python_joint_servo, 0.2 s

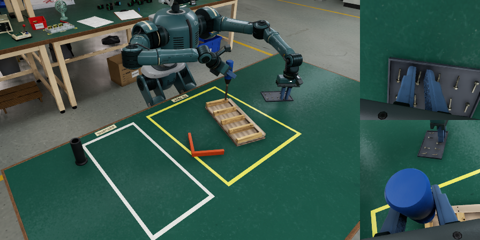R joints 101 43 -98 109 -64 39 -24, 457 -4 937, 13 76 -64, 98 -17 0, 35. L joints 91 28 -106 52 -79 79 -18, 611 266 775, 0 0 -100, -65 -76 1, 14. Torso joints 264. Base. Camera 1223 -915 1535, -63 49 -60, 62 78 -1
right.servo_j([1.759, 0.749, -1.704, 1.902, -1.126, 0.685, -0.413])
right.gripper.move(0.035)
left.servo_j([1.591, 0.496, -1.852, 0.904, -1.380, 1.371, -0.318])
left.gripper.move(0.014)
torso.move(0.264)
base.move(0.000, 0.000, 0.000)

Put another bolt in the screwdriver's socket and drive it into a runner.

right.servo_j([1.761, 0.749, -1.703, 1.901, -1.124, 0.687, -0.412])
right.gripper.move(0.001)
left.servo_j([1.590, 0.496, -1.852, 0.903, -1.380, 1.370, -0.318])
